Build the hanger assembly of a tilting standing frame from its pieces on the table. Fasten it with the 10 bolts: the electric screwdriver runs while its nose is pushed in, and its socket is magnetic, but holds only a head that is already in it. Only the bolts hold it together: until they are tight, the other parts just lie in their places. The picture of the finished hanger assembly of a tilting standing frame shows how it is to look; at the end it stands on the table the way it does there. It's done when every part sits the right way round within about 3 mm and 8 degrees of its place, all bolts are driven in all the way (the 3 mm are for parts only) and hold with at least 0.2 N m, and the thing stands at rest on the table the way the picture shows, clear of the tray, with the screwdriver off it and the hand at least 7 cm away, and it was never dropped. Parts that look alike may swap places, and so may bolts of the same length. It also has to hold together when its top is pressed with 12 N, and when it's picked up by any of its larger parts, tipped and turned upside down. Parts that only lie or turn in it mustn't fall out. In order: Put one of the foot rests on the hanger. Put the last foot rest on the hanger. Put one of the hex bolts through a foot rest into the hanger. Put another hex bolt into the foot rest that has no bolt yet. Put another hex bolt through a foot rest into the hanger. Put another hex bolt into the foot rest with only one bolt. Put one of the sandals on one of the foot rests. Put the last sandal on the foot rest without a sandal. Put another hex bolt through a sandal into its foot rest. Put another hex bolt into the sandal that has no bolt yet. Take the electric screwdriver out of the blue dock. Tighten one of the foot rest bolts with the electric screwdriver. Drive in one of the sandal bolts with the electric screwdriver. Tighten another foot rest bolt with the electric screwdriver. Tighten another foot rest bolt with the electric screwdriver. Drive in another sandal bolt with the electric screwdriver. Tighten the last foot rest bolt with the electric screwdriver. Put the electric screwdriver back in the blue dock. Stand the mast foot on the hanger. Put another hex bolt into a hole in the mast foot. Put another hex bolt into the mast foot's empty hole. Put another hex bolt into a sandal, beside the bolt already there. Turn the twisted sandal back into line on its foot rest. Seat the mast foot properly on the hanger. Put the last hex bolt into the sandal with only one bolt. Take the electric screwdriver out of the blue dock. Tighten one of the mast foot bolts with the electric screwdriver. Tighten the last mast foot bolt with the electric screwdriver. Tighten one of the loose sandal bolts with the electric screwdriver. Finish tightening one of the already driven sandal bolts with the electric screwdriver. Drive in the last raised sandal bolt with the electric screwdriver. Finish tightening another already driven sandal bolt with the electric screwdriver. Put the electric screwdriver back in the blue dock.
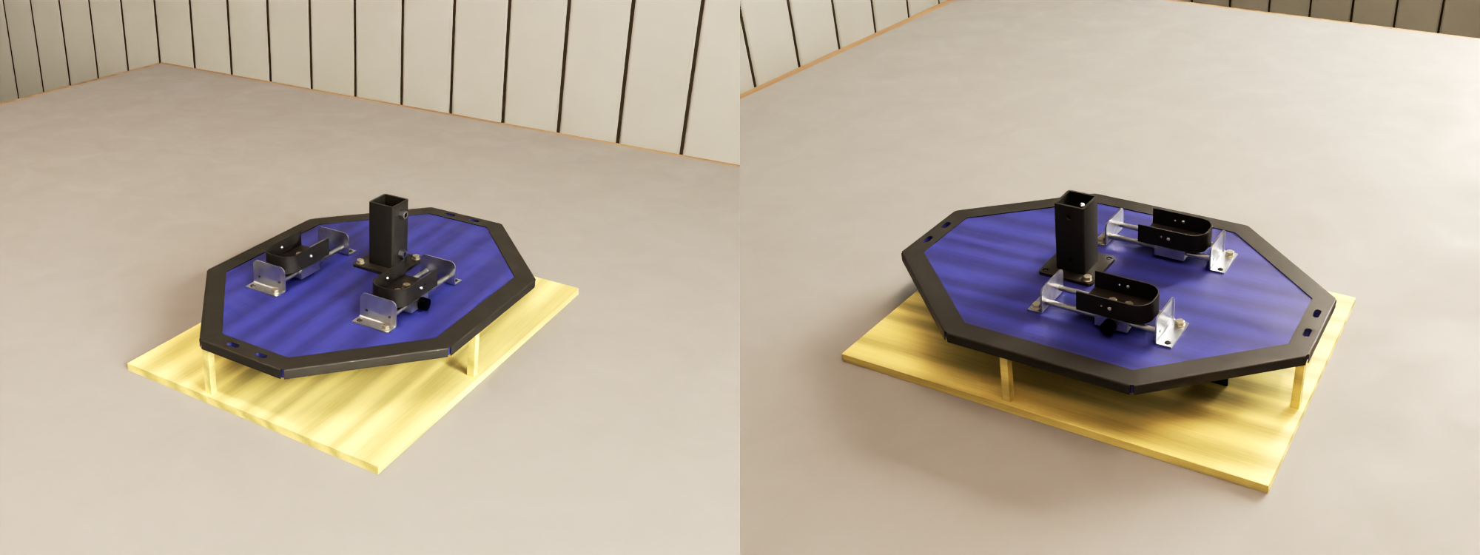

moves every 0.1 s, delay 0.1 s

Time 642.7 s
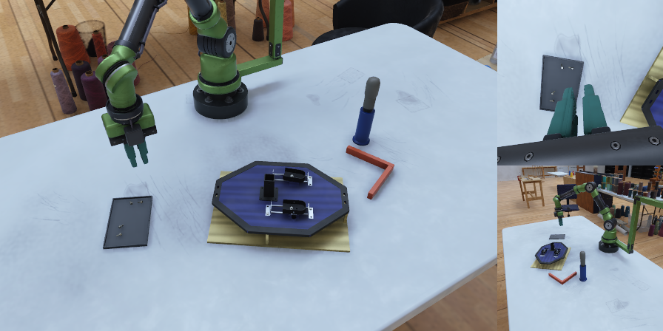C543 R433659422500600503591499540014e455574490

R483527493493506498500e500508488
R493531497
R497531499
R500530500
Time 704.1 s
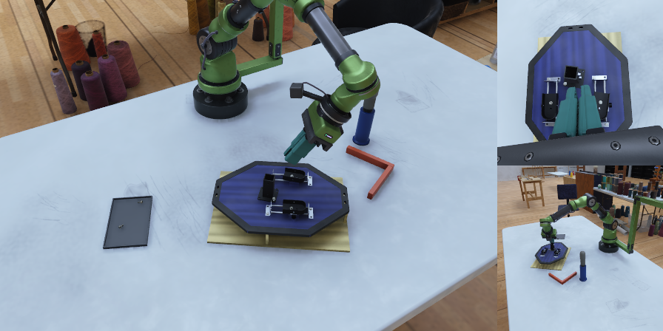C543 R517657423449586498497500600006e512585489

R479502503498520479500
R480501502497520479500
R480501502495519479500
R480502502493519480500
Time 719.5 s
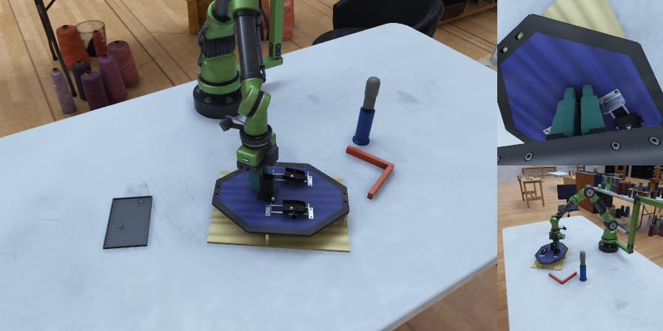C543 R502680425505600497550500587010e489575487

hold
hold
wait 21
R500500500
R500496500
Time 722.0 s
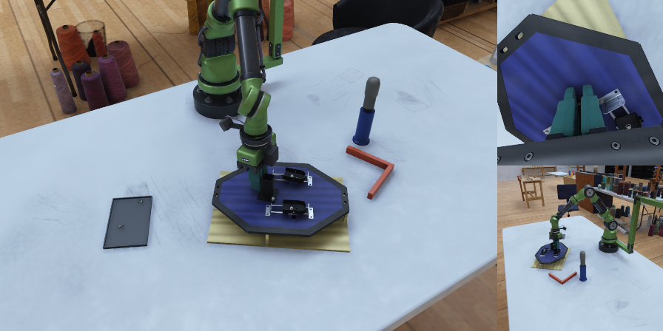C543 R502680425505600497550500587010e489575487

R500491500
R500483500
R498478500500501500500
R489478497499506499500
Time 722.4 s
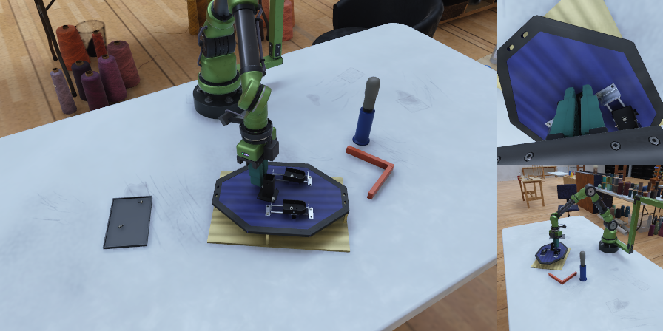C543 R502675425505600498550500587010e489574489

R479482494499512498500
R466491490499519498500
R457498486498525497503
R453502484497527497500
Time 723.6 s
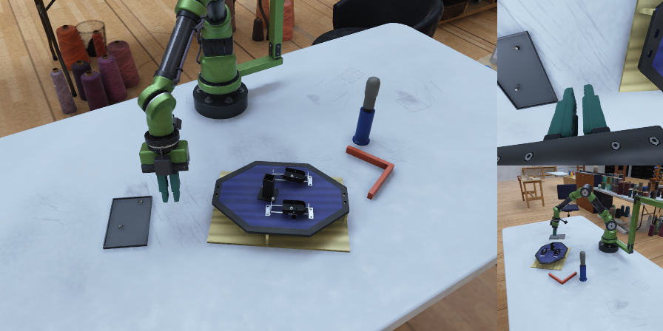C543 R451675409501598480600499502013e476577483

R452516486496527501500
R453516486495526501500
R455514486496525502500
R464512489497520502500
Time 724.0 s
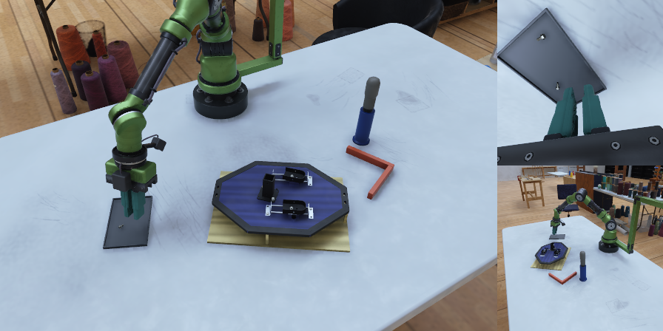C543 R430682403491596475593499462013e473585473

R474508493498514501500
R486504497498507501500
hold
R500500500
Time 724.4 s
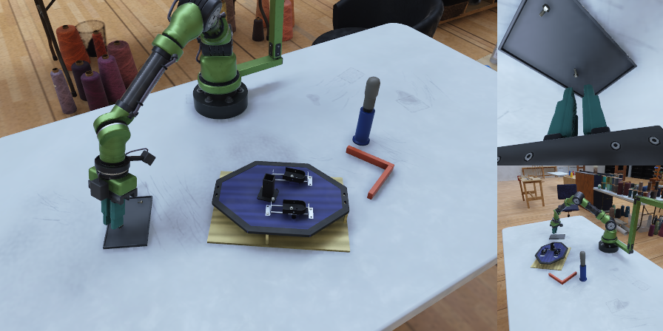C543 R420685400485596475584499446013e471591468

hold
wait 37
R501504501500501500500
R501508504500503500500
R501511504501503500500
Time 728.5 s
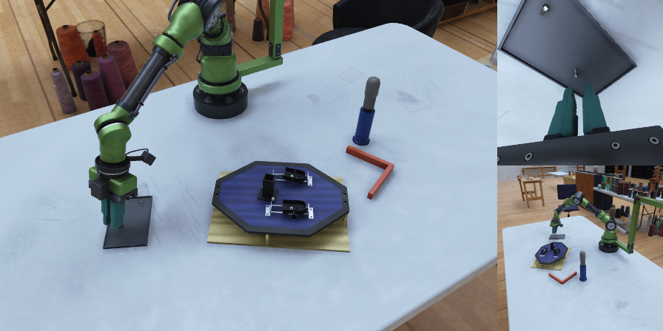C543 R421686401485596475584499446013e471591468

R500510503
R501509501500501500500
R500509500
R500507500
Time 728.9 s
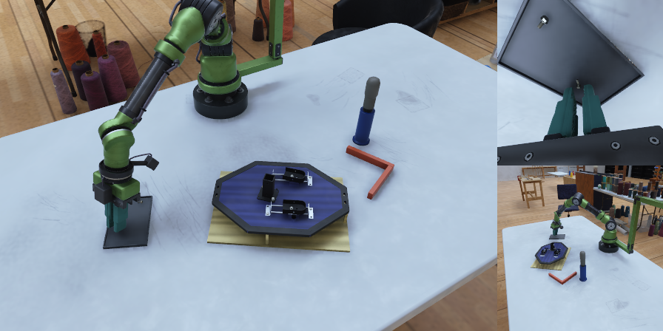C543 R421690402484596476583500444013e471593467

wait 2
R500501501500500500495
hold
R500501500500500500495
hold
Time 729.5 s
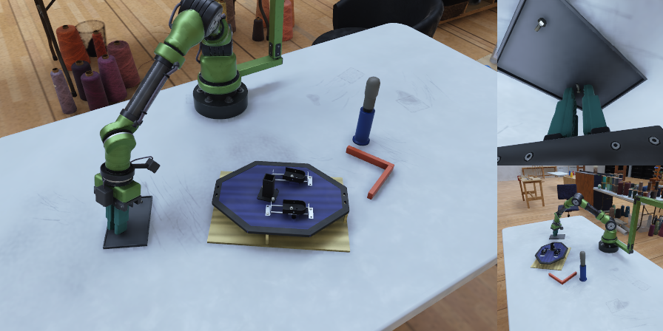C543 R421691402484596476583500444013e471593466

R502501499500500499497
R501501500
R500501500500500500500
hold
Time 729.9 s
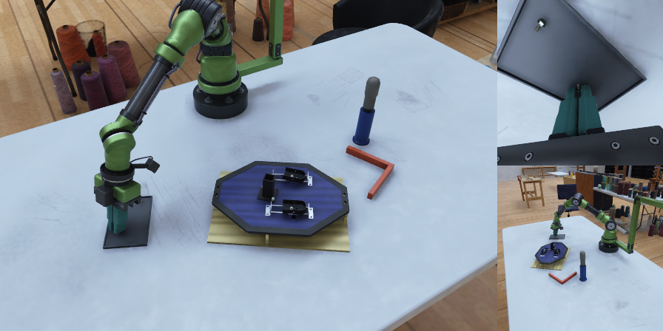C543 R421691402484596476583500444006e471593466

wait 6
R501496501
R502487501
R509479503501504499500
R523477507502508499500
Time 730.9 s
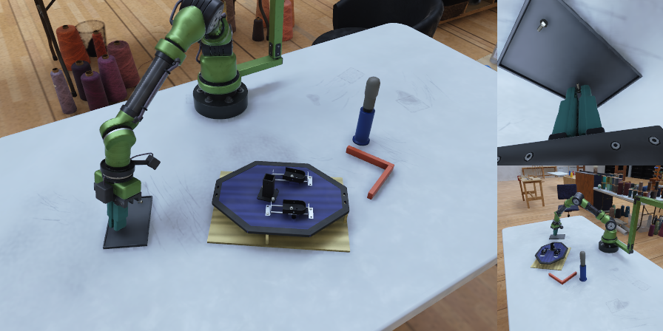C543 R422688402484596476582500443006e472592467

R535479511502512498500
R542482514503515497500
R546484515504516497500e538492515
R548486515504516497500
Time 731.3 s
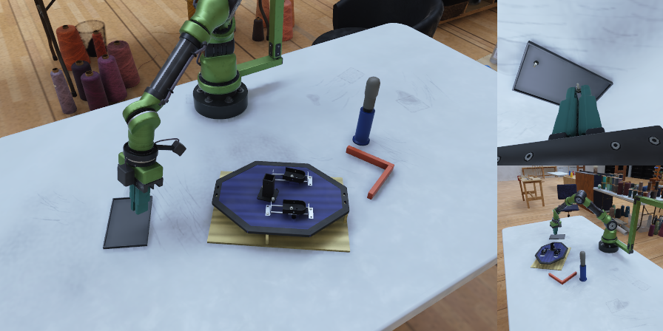C543 R437679408484597483570499429006e483586473

R548488515503517496500
R548492516503517496500
R549494516503517496500
R550496517503517495500
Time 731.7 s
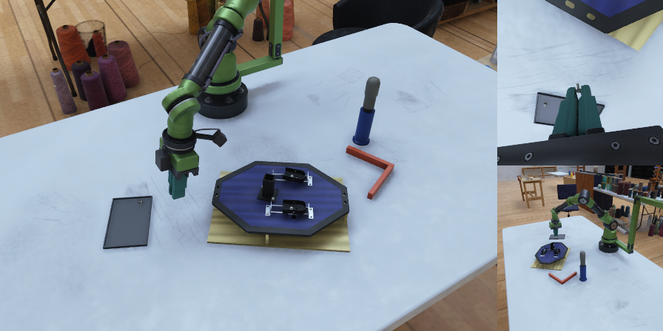C543 R458675414486599491551499414006e497584480

R549497516502517495500
R546499514502516496500
R536503510502512497500
R524509506501508497500e513506504
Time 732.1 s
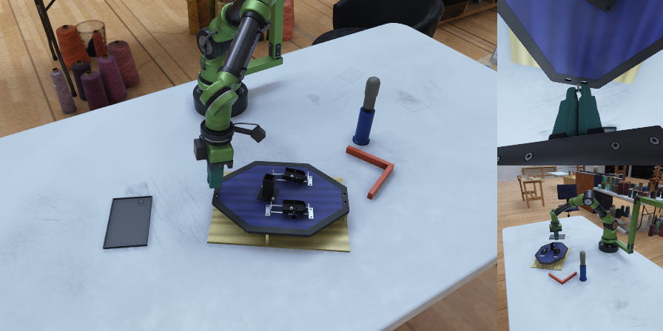C543 R478674421491600497528500404006e507582488

R512509503
R505504501
R501501500500500500500
hold
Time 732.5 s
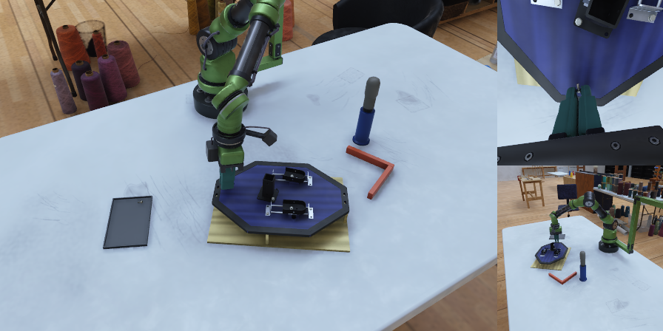C543 R483676422492600498524500403006e511584489

R500500500
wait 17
R500501500
R500505500500498500500
R500508500500496500500
R500509500500496500500
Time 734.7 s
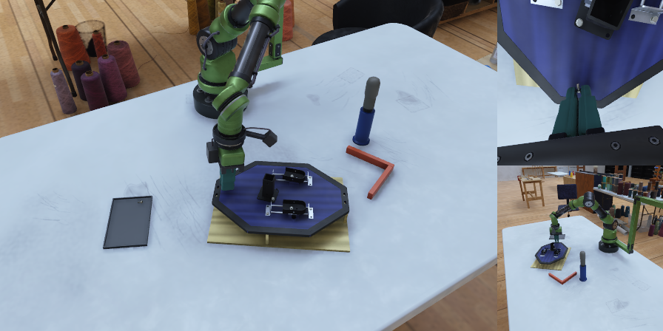C543 R483678422492600498525500403006e511584489

R499508500
hold
R500501500500500500514
hold
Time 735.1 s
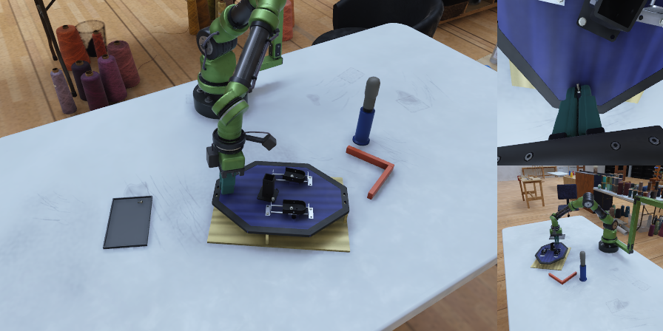C543 R483680422492600498528500404006e511585487

hold
hold
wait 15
R501499501502500495500
R502497501504501486500
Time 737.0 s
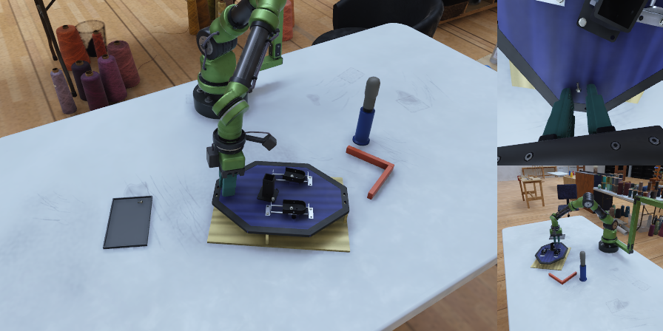C543 R483680422492600498528500404020e511585487

R502495500506501478500
R503494500508501473500
R503494501509501469500
R503495501509502466500
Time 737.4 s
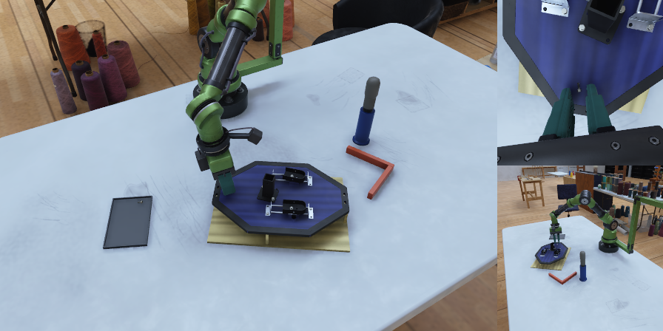C543 R484679422521598506527500404020e498583481

R502495500509502464500
R502495500509502463500
R501497501509502463500
R501498501509502463500
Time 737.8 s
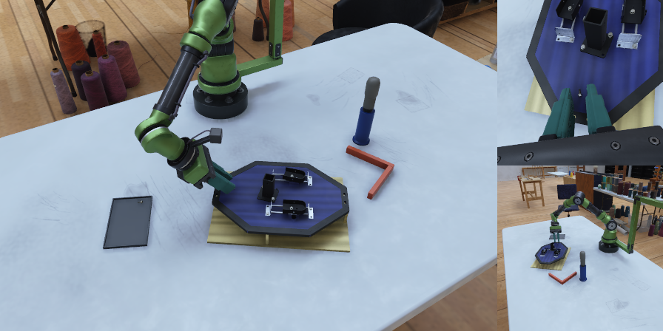C543 R485676422566573517525500403020e478590469

R501498500508502465500
R501499500507502468500
R500500500507501472500
R499501499506501476500
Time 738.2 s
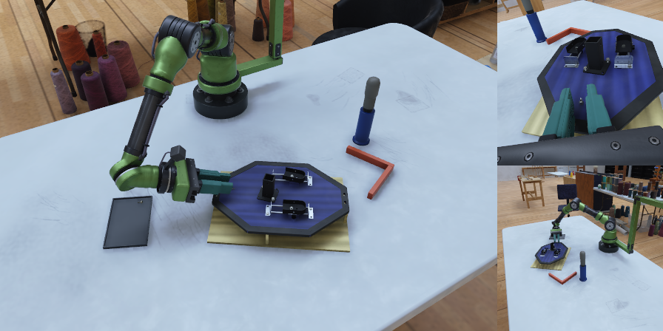C543 R485676422594528521522500403020e458606460

R499502499503501483500
R500501500
hold
hold
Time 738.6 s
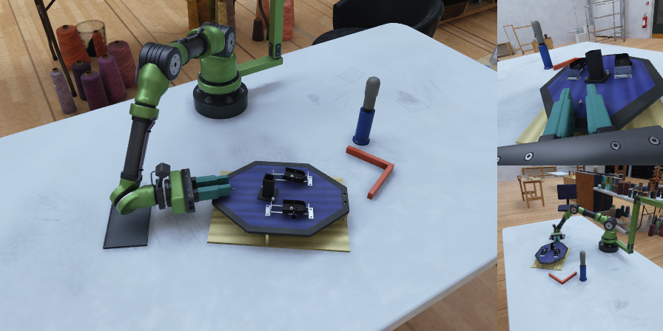C543 R485676422598503521521499402020e448617459

hold
hold
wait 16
R501501501501499500500
R503503502
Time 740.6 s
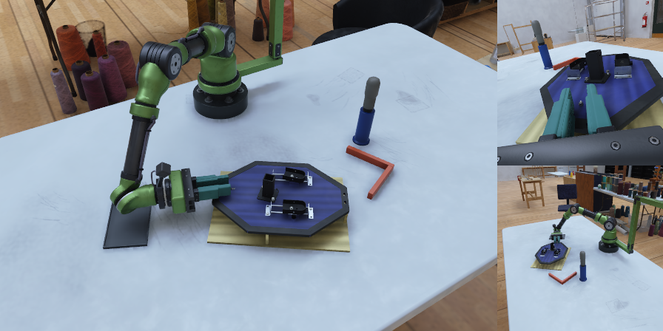C543 R485676422598503521521500402020e448616459

R504503502500498500500
R503503501
hold
hold
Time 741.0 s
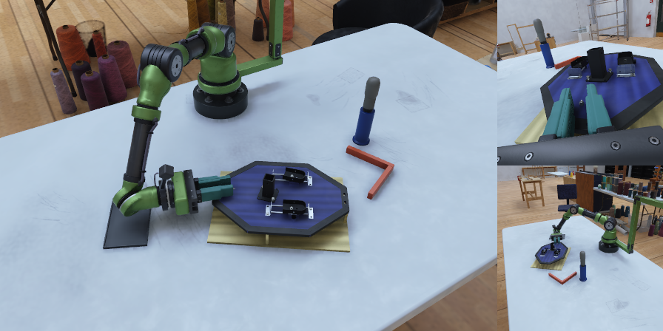C543 R486677423597503523523500403020e449617458

hold
hold
hold
hold
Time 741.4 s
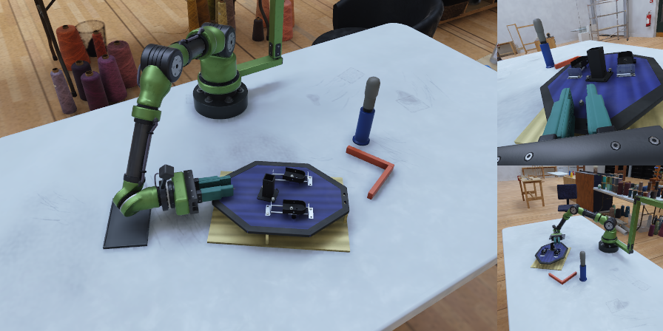C543 R486677423597503523523500403020e449618458

hold
R500500500500500500480
hold
hold
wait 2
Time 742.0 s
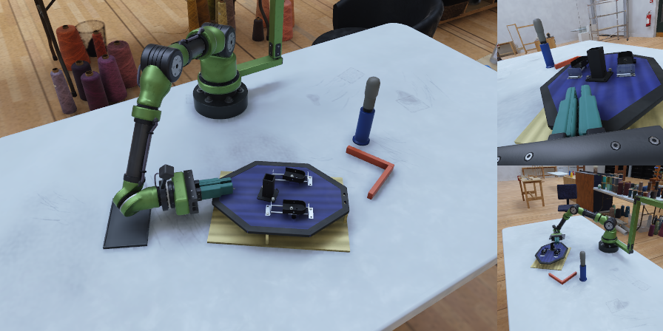C543 R486677423597503523523500403006e449618458

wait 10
R500498500
R500489500
R499480500
R499473500
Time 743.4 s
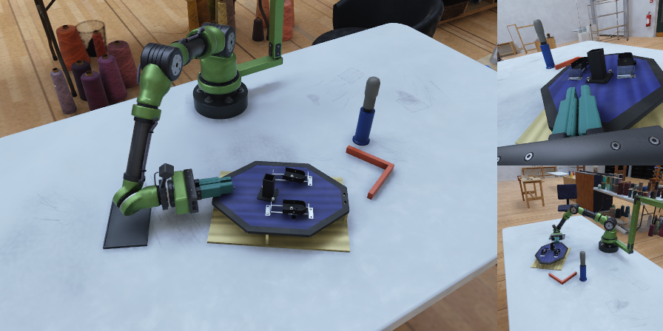C543 R486675423597503523523500403006e449616459

R499470500
R499469500
R500468500500498500500
R505467502499495503500
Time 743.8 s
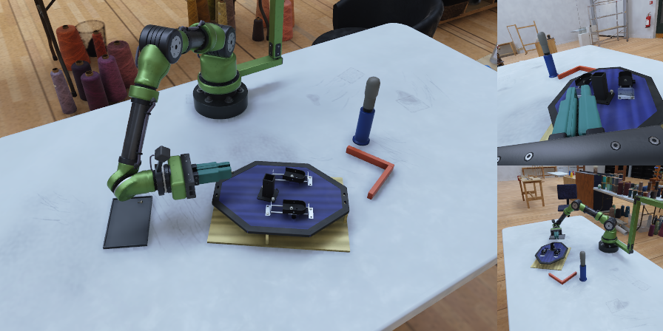C543 R486663423597504523523500403006e449607462

R512470505497490507500
R519482507494484512500
R523495508492480515500
R524502509490478515500e527494497
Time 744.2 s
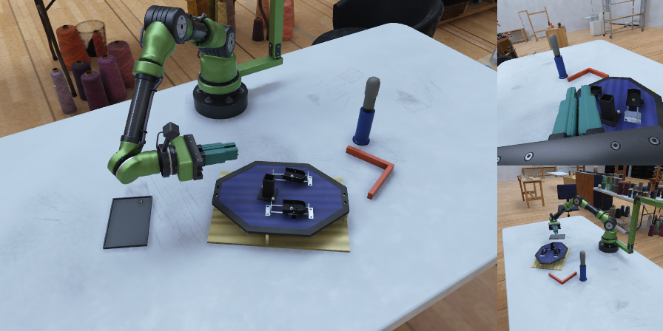C543 R490652425592515536537499407006e454598466

R523504509489478514500
R522504508488478513500
R522503508486478512500
R522503507485479511500
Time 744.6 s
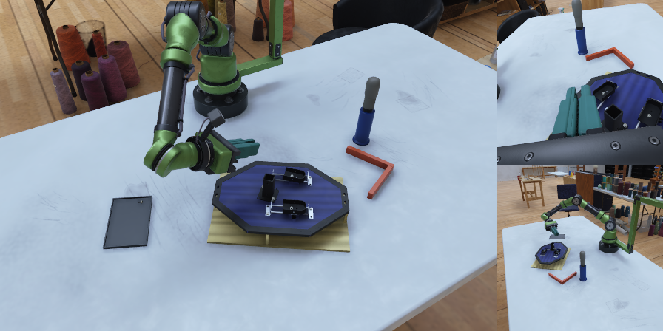C543 R500653429570540559565496424006e465596465

R523503506485479510500
R523503506484479509500
R523503505483479508500
R523503504483479506500
